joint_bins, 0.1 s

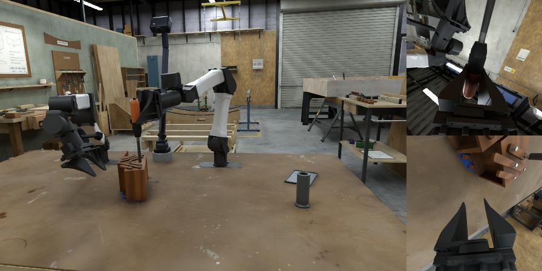R joints 18 52 36 75 63 20, 499 -57 116, 10 51 -85, -6 86 51, 40. L joints 31 -13 122 -13 90 0, 443 65 271, 85 -52 -10, 53 85 0, 29. Camera 1331 450 419, -96 -17 -21, -17 99 -3

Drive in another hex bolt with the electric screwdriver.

128 128 128 128 128 128 137 128 128 128 128 128 129 66
